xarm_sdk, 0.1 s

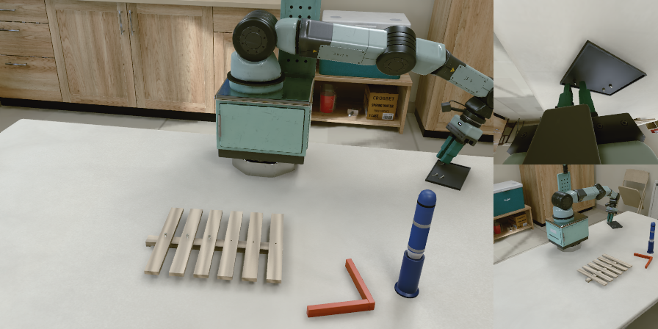R -76 534 29, 12 -41 -91, 96 27 0, 16. Camera 1276 149 682, -87 -14 -47, -16 99 1
arm.set_servo_cartesian([-76.4, 534.3, 29.4, 179.8, 25.1, 105.5])
arm.set_gripper_position(143)

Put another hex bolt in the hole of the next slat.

arm.set_servo_cartesian([-76.3, 533.3, 22.4, 179.8, 25.1, 105.5])
